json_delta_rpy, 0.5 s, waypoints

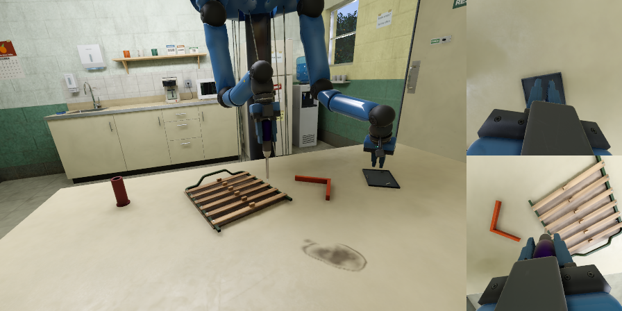R 478 -40 200, 18 3 -98, 17 -98 0, 39. L 397 406 44, -32 25 -91, 64 77 -1, 14. Base. Camera 1224 -130 412, -94 -4 -33, -2 100 -8

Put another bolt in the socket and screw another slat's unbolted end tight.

{"right": {"position": {"x": -0.3, "y": -0.5, "z": 1.8}, "rotation": {"roll": -0.4, "pitch": 0.3, "yaw": 0.0}, "grip": 0.31}, "left": {"position": {"x": -10.7, "y": 33.7, "z": -2.1}, "rotation": {"roll": 1.0, "pitch": 0.5, "yaw": 0.5}, "grip": 0.10}}
